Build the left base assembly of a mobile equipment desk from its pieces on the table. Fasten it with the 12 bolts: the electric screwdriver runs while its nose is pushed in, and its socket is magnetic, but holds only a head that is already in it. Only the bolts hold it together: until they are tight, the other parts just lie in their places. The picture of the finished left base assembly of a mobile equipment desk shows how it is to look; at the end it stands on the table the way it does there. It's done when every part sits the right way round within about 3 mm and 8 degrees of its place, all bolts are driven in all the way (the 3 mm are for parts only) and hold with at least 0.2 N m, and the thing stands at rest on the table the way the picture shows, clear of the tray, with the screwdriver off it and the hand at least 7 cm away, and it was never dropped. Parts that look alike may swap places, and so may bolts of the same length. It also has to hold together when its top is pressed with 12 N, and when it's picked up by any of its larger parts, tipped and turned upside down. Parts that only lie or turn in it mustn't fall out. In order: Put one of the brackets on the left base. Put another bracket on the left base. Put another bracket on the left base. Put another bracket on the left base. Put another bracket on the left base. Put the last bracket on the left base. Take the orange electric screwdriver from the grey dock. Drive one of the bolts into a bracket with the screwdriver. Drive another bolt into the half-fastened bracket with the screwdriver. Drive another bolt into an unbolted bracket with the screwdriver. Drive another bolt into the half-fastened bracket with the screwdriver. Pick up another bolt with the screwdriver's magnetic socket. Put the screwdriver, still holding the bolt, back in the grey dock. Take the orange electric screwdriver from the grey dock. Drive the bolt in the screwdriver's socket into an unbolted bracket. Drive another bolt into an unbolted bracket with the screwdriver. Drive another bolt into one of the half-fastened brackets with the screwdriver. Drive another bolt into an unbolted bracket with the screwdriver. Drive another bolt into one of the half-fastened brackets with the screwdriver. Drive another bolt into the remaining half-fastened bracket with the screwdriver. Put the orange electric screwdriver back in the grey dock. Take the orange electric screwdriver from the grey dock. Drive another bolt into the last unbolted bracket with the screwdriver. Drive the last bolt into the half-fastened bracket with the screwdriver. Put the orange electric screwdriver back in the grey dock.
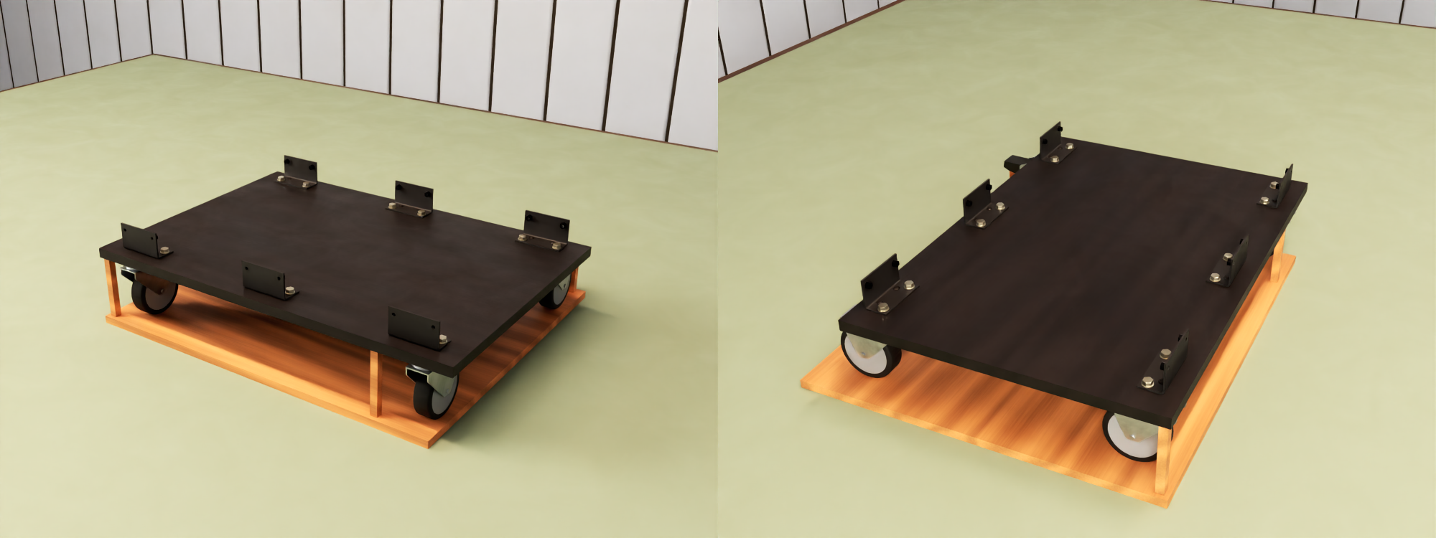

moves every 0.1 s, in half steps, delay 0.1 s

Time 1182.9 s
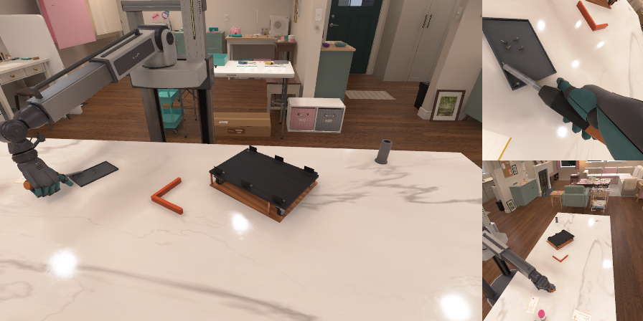C531 R333640430461592504588539473000t565596578i521541586m505534579r489532574l472539572e335576454

R528498535
R528498535
R526500535
R526500535
R528500533
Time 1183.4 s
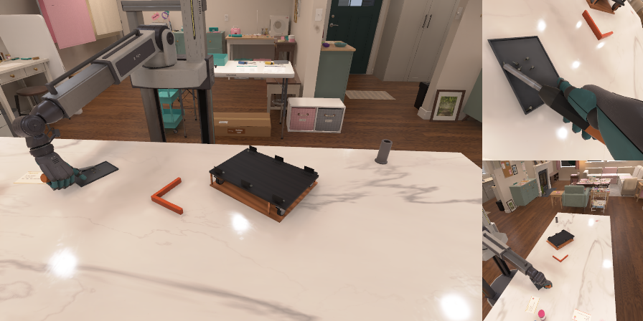C531 R340640439461592504588539473000t565596578i521541586m505534579r489532574l472539572e342576463

R525498527500500500500
R517498523
R512500518
R509500512
R506498507
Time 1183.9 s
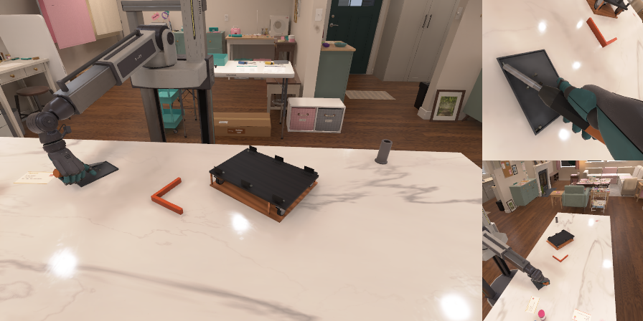C531 R346640446460592504588539473000t565596578i521541586m505534579r489532574l472539572e348576470

R505498505
hold
R503500503
hold
R500500502
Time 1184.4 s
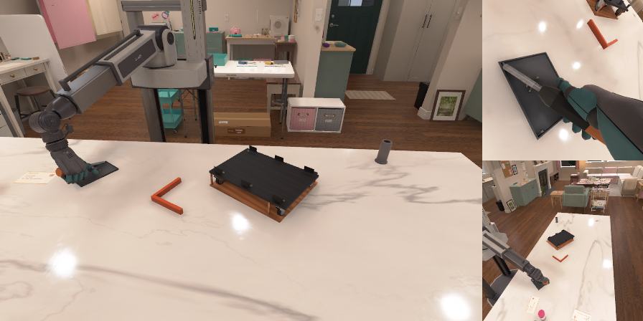C531 R347640447461592504588539473000t565596578i521541586m505534579r489532574l472539572e349576472

R498502502
R499502504
R499502506
R497504507
R497504507
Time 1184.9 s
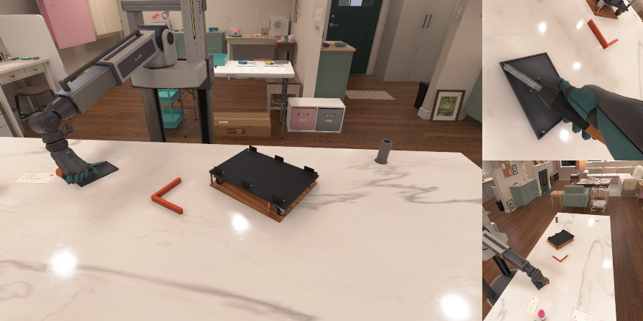C531 R347640448461592505588539473000t565596578i521541586m505534579r489532574l472539572e349576472

R497502507
R500502508
R500502508
hold
hold
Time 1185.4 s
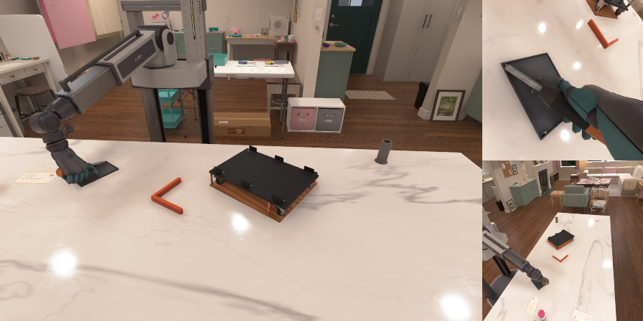C531 R346641448461592505588539472000t564596578i521541586m505534579r489532574l472539572e348576473

hold
R499500504
R498498502
R498498500
R500496498
R501496496
R501494494
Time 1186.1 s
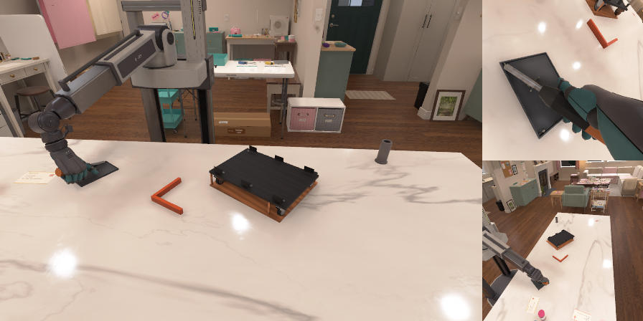C531 R346640447461592505588539472000t565596578i521541586m505534579r489532574l472539572e348576472

R500490490
R498482482
R497474478
R494470475
R494468473
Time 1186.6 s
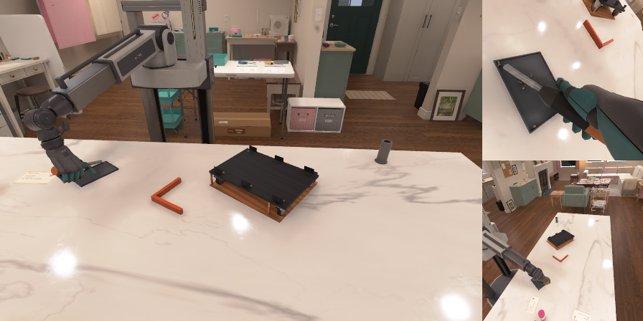C531 R346636443460592504588539473000t565596578i521541586m505534579r489532574l472539572e348573469

R495476477
R496484484
R498492492
hold
hold
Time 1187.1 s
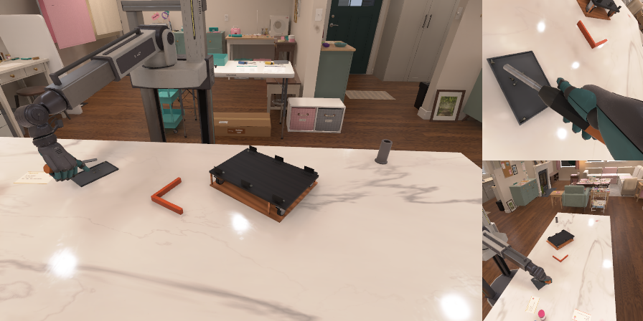C531 R345632439460592504588539473000t565596578i521541586m505534579r489532574l472539572e347569464

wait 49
R495500507502504500500
R488502517502508500500
R478508532500512500500
R472516541500516500500
R475516534500516500500
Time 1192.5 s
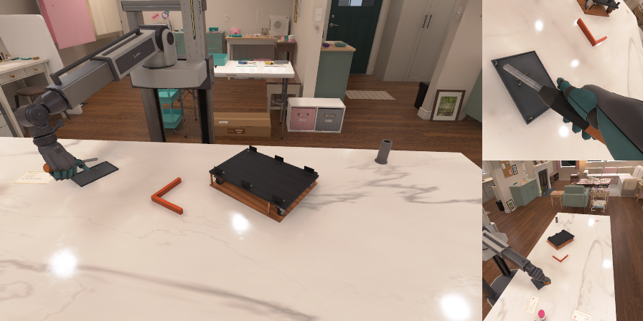C531 R342633444461592507586539467000t565596578i521541586m505534579r489532574l472539572e344570471

R485512522502510500500
R492506512502504500500
R497502505
hold
hold
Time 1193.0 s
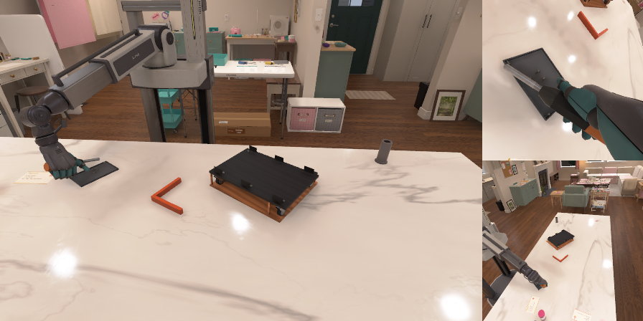C531 R338636449461592510583539461000t565596578i521541586m505534579r489532574l472539572e342572474

hold
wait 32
R503506503
R504514507
R507516511
R507512511
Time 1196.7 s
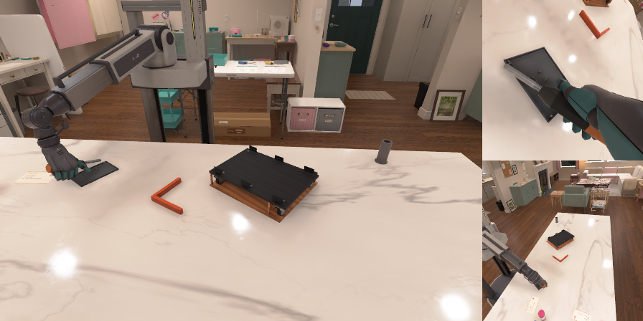C531 R339638450461592510583539462000t565596578i521541586m505534579r489532574l472539572e343574475

R508506506
R510502500
R511502495
R513502493
R511500493
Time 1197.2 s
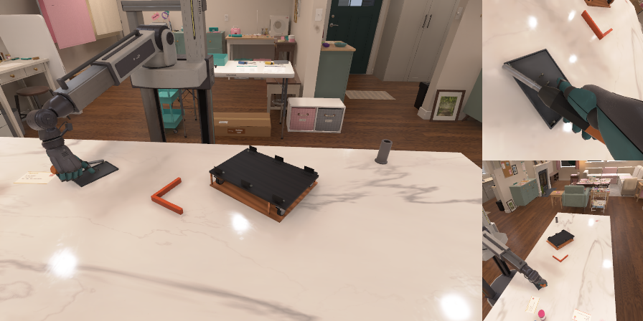C531 R342640451461592510584539462000t566596579i521541586m505534579r489532574l472539572e345575476

Rm500499493
R502500500
R502498500
R506494492498494498500
R514490482496488499500
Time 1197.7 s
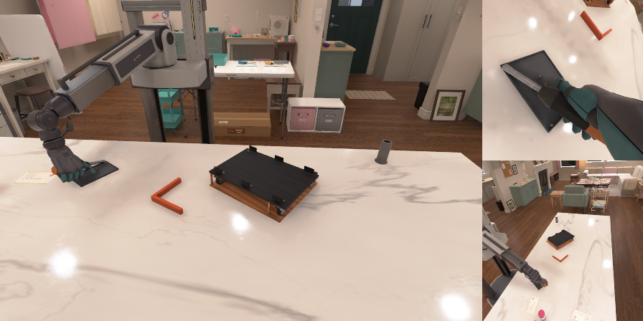C531 R343640450462592510584539463000t565596579i521541586m505534579r489532574l472539572e346575475

R520486471496482501500
R524484460498480500500
R518486463500484500500
R511492475500492500500
R504496489
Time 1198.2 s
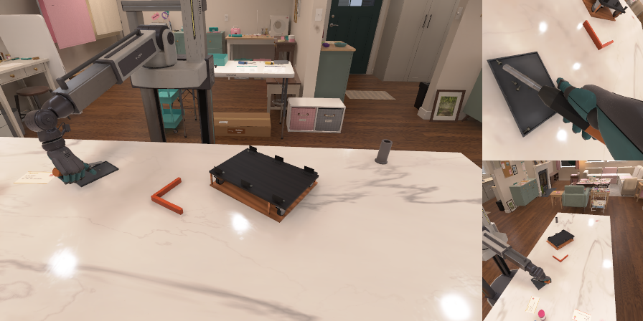C531 R348637441460592502589539475000t565596579i521541586m505534579r489532574l472539572e350573468

hold
hold
R500498500
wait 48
R496498501
R485500507502510500500
R473504516502522500500
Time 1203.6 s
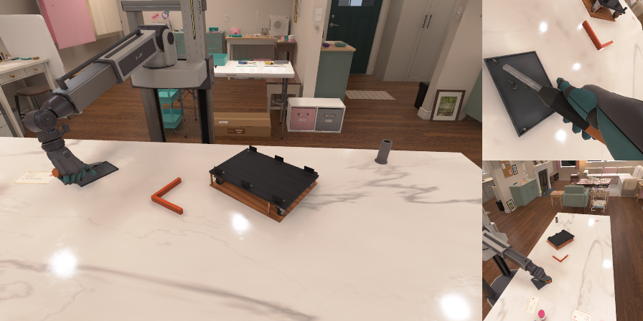C531 R348637441460592502588539474000t565596579i521541586m505534579r489532574l472539572e349573467

R465506524500530498500
R460508530500534500500
R462508533500536500500
R472508529500532500500
R486506522502518500500
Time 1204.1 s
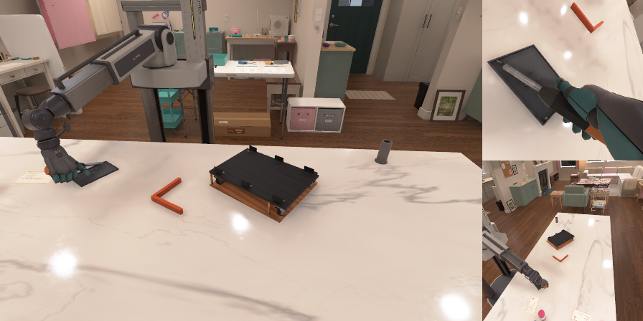C531 R339639448463592513579538452000t565596579i521541586m505534579r489532574l472539572e343575474

R501502512
R506500507
R505498503
R504498501
R504498501
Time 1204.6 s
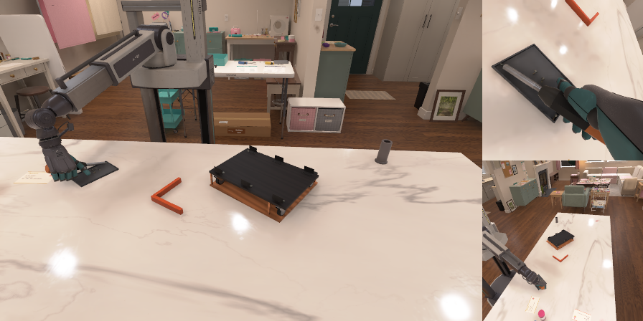C531 R338640452464592516574539446000t565596579i521541586m505534579r489532574l472539572e342575478

R506498501
R508500498
hold
R504498499
hold
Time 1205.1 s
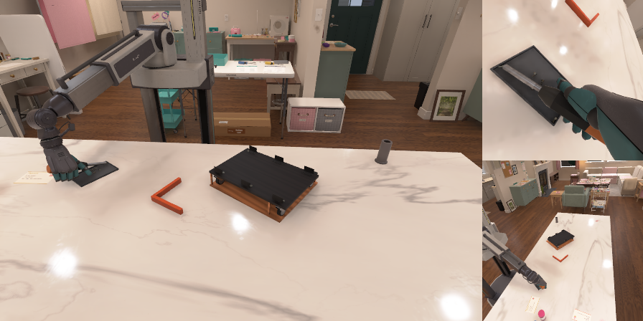C531 R339640451464592516575539446000t565596579i521541586m505534579r489532574l472539572e344575478

R500496500
R497494497
R500490492498496500500
R516492482498484500500
R533494472500470500500
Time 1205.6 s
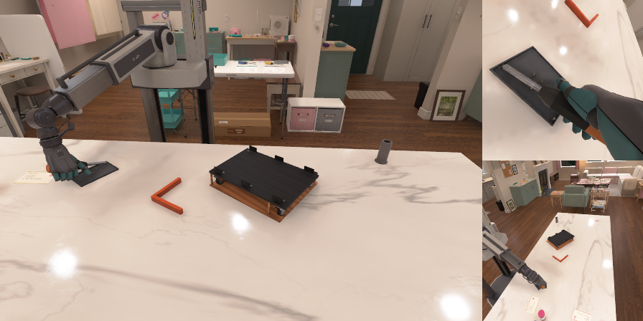C531 R339639451464592516575539446000t565596579i521541586m505534579r489532574l472539572e344575477

R540492468500464500500
R546492469500462498500
R545492473500462498500
R546492477500462498500
R547494483502462498500
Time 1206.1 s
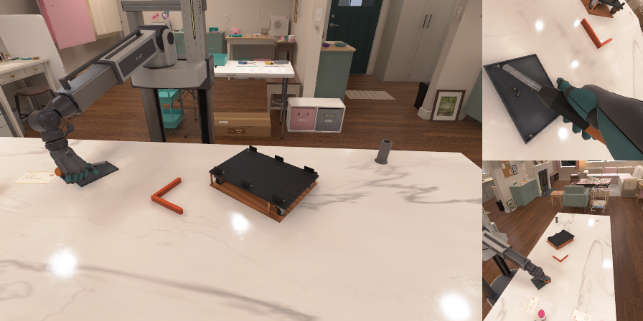C531 R350637443460592503588539473000t565596579i521541586m505534579r489532574l472539572e352573469

R552494486502462500500
R551492488500462500500
R548492493500464498500
R544492496500466498500
R536492498502470500500
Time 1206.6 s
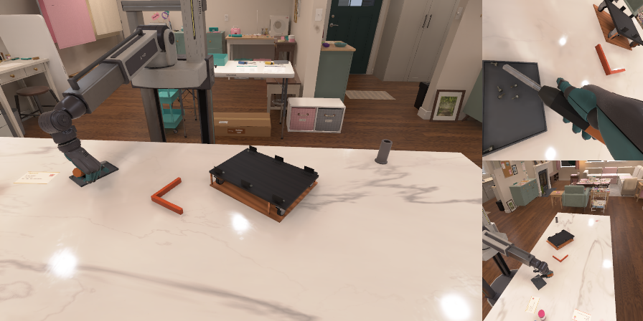C531 R364636439462592489592539506000t565596579i521541586m505534579r489532574l472539572e363572463

R522496499502480500500
R508498500
hold
hold
hold
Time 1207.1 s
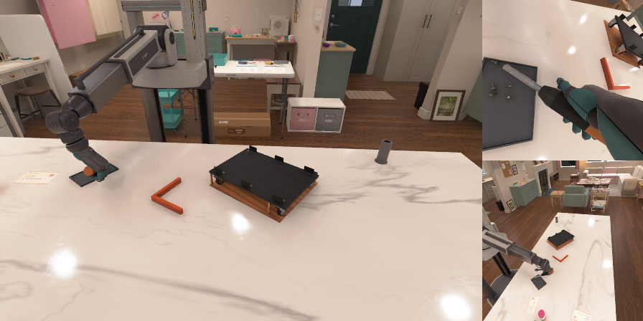C531 R370635439464592483590539520000t565596579i521541586m505534579r489532574l472539572e368572462

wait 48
R498500502
R497506507
R497514513
R496520517
R496520519
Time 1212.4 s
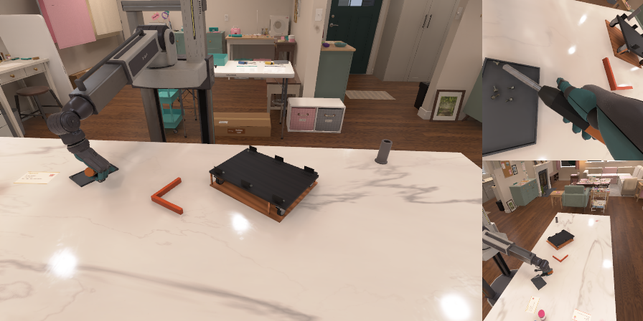C531 R369638441464592484590539520000t565596579i521541586m505534579r489532574l472539572e367573463

R495512515
R498504511500498500500
R506502509502490500500
R515502511502482500500
R526500515500474498500
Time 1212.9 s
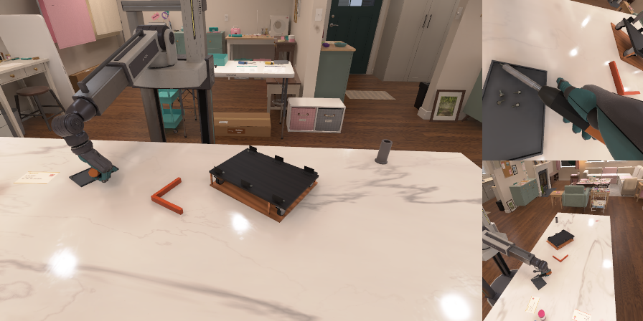C531 R370640444465592482589539525000t565596579i521541586m505534579r489532574l472539572e368576466

R530498516500470498500
R522498514500476498500
R509500510500486500500
hold
R498502502
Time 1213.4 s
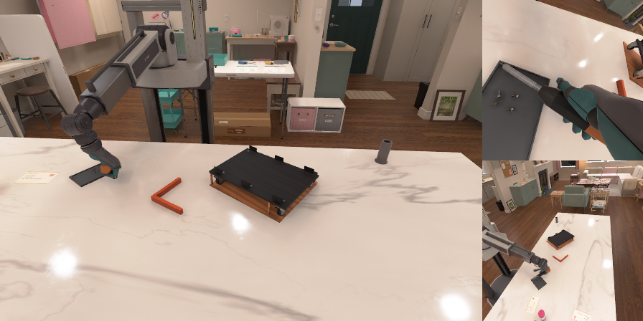C531 R375640448469592476582539542000t565596579i521541586m505534579r489532574l472539572e373576469

R497502503
R497502503
R497504503498500498500
R497504505
R495504507
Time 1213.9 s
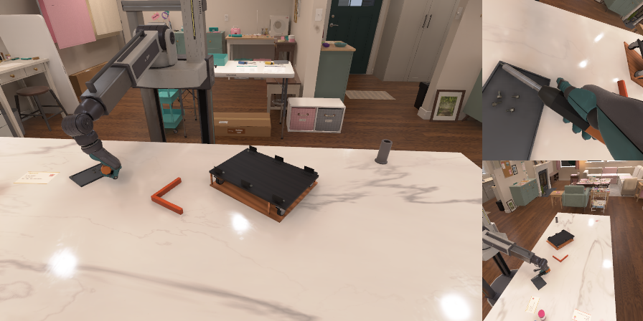C531 R375641448469592477582539542000t565596578i521541586m505534579r489532574l472539572e373576469

R495506507i500498494
R495506505
R493504506
R493504506
R495504505
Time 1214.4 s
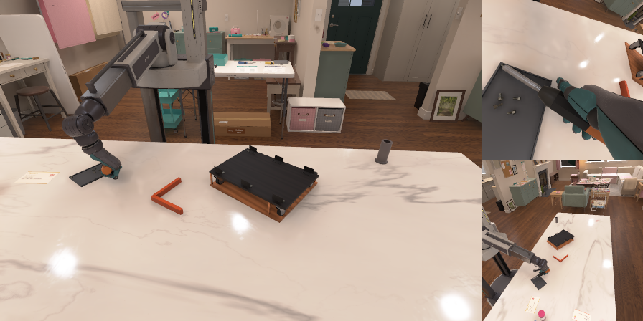C531 R375642449468592478582539542000t565596578i521541586m505533579r489532574l472539572e373577469

R495504505
hold
R494502501
R496502499
R498500498
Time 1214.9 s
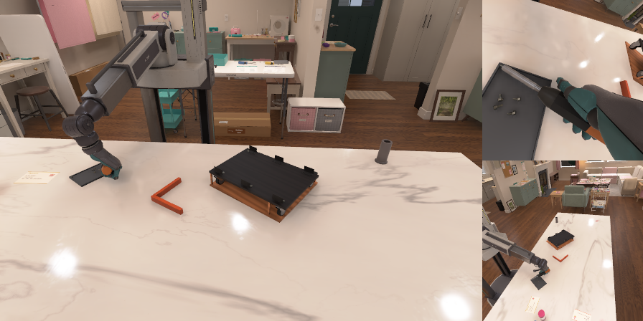C531 R375642449468592478582538542000t566596578i521541586m504533579r489532574l472539572e373577469

R497498497
R497496497
R497494495
R500490492
R504488489
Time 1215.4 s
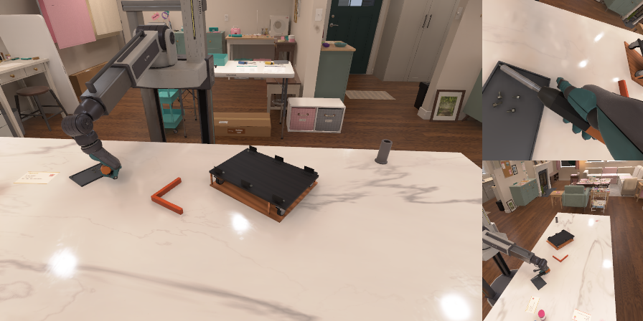C531 R375641448469592477582539542000t566596578i521541586m504533579r489532574l472539572e373577469

R502484483
R497482478
R497482476
R497482476
R498484480
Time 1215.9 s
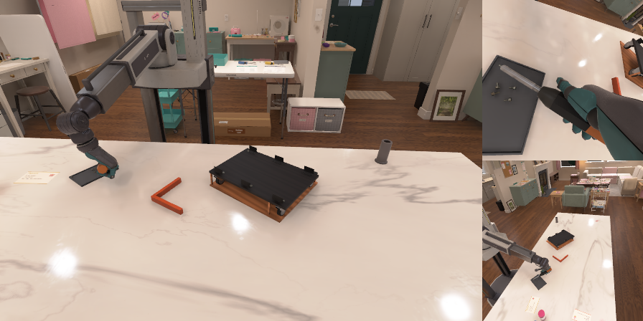C531 R375637443469592475582539542000t566596578i521541586m504533579r489532574l472539572e372573464

R497490488
R497496495
hold
hold
hold
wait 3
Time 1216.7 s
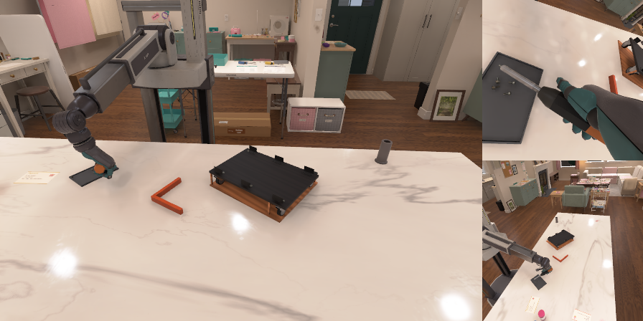C531 R374636441469592475582539541000t566596578i521541586m504533579r489532574l472539572e372572462

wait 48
R502498500
R510494500
R524488499498500498500
R545468500488504492500
R564450500479508488500
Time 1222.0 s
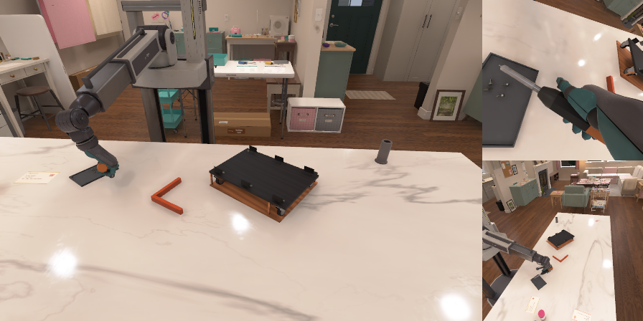C531 R380632440471591472584538539000t566596578i521541586m504533579r489532574l472539572e376569465

R574444502476510487500
R584446501476510485500
R593450503476510487500
R598450506477508489500
R592454508479506488500
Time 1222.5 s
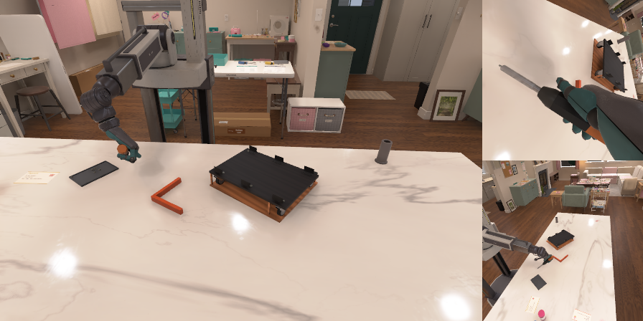C531 R401619441477587456590536524000t566596578i521541586m504533579r489532574l472539572e388561476

R588456507479506490500
R590456508481508490500
R592456508481508490500
R590458508482506492500
R591460510482506492500
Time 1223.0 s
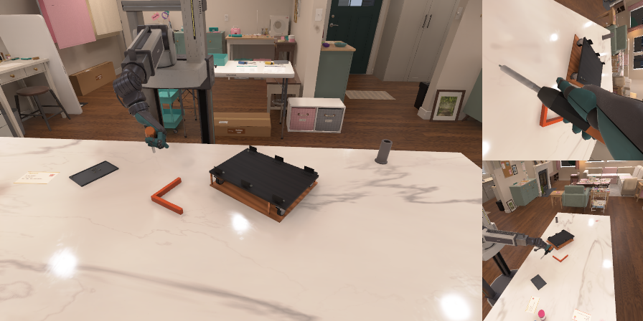C531 R426608442480579442594531511000t566596578i521541586m504533579r489532574l472539572e406554489

R591462512482506492500
R593466512480506492500
R595470511480506492500
R595472511482506494500
R593472512482506494500
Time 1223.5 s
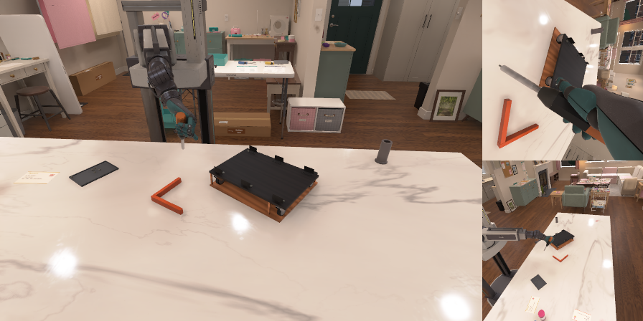C531 R452598445481569430596527500000t566596578i521541586m504533579r489532574l472539572e425550500

R591472512480506492500
R589474513480506492500
R592474516480506494500
R591474520478506495500
R590476525476508495500
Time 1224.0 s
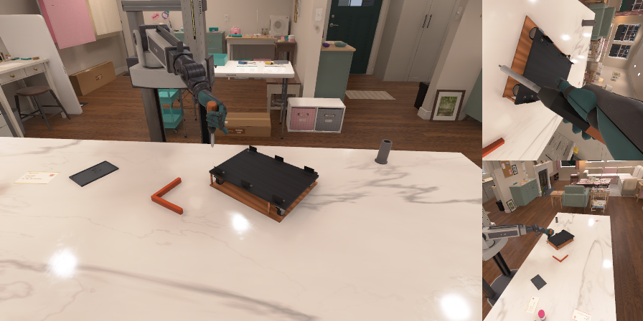C531 R478591449479556420597520489000t566596578i521541586m504533579r489532574l472539572e446550510

R590478527476508493500
R591480529474508494500
R582488528474510496500
R574492528474508496500
R558494522478506495500
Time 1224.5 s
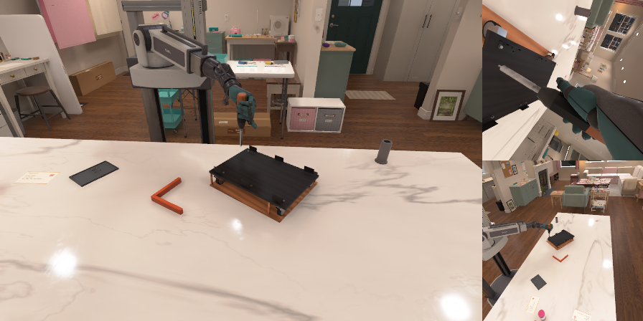C531 R502586456474537411597512477000t566596578i521541586m505533579r489532574l472539572e468555522

R543498517485504495500
R527500508491502498500
R515502501
R505502497
hold
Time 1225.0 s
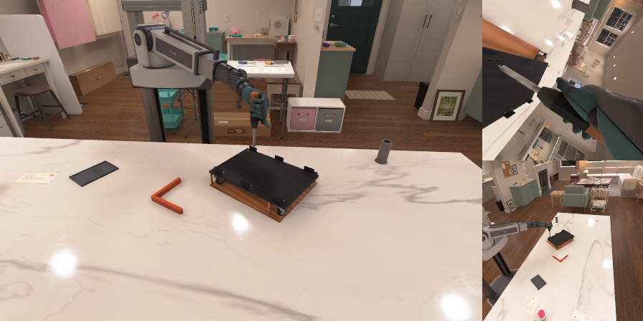C531 R511585459472528408596507473000t566596578i521541586m505533579r489532574l472539572e478560528

hold
hold
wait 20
R498502498
R498506498
R497510497
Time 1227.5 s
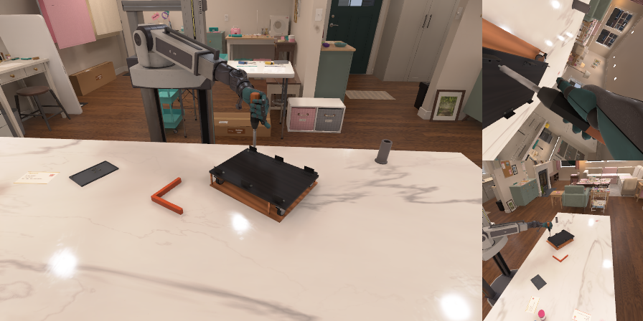C531 R511586459473528408596507473000t566596578i521541586m505533579r489532574l472539572e478560527

R499512496
R499510496
R498510498
R498510498
R498510498
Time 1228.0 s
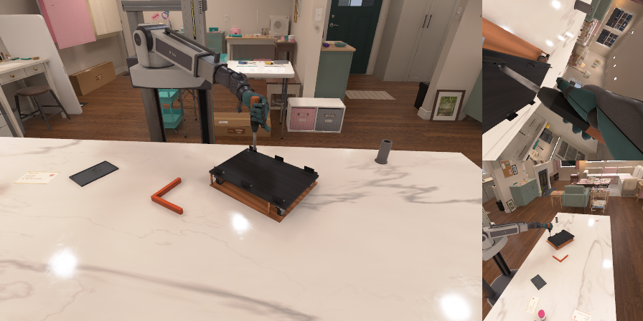C531 R511589459473528408596507473000t566596578i521541586m505533579r489532574l472539572e479563527

R496508499
R494508499
R496506501
R499504504
R500500500
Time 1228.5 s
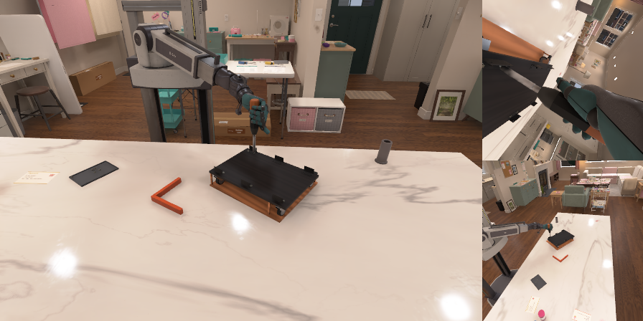C531 R511591459473528408596507473000t566596578i521541586m505533579r489532574l472539572e478565527

R501500494
R502500489
hold
R502498498502500500500
R501498504
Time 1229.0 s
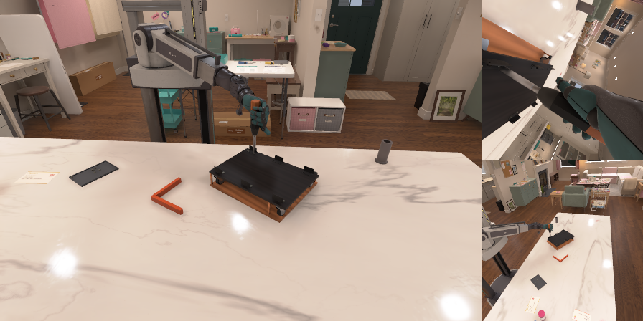C531 R511592458473529408596508474000t566595578i521541586m505533579r489532574l472539572e479565526

R497498507
R491500504
R488500501
R491500496
R496500493
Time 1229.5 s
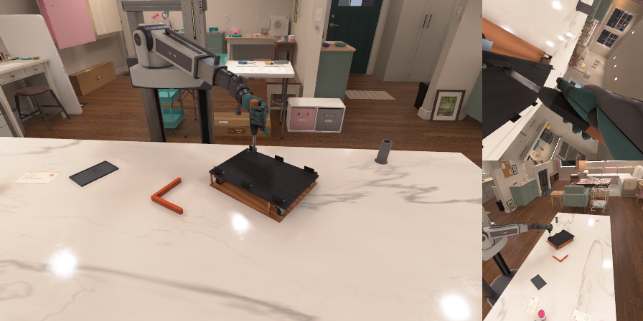C531 R510592459473528408596507474000t566596578i521541587m505533579r489532574l472539572e478565527

R500500490
R505498493
R508498498
R502500502
R495500503
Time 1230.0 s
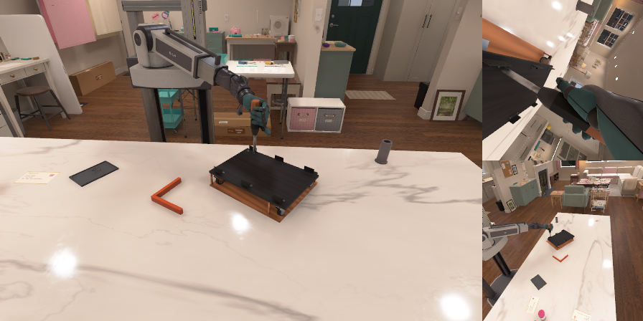C531 R512592458472529408596508474000t566595578i521541586m505533579r489532574l472539572e479565526

R491498504
R494500501
R499500496
R501502494
R499504494
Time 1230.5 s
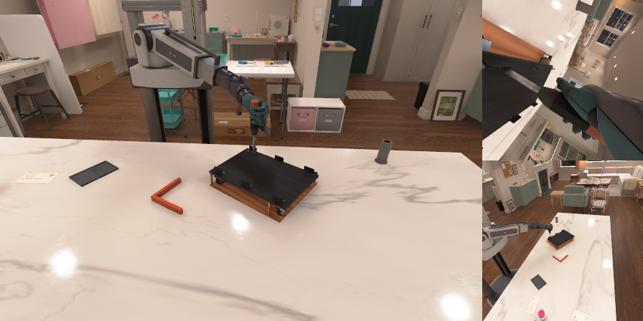C531 R511592459473529408596507474000t566596578i521541586m505533579r489532574l472539572e479565527

R499506496
R499508496
R497508497
R496508499
R496508499
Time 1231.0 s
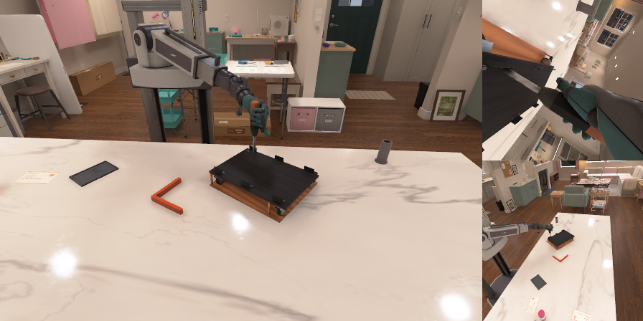C531 R511593458473530409596508474000t566596578i521541586m504533579r489532574l472539572e479566526

hold
R500498498500500500500
R500498498
hold
hold
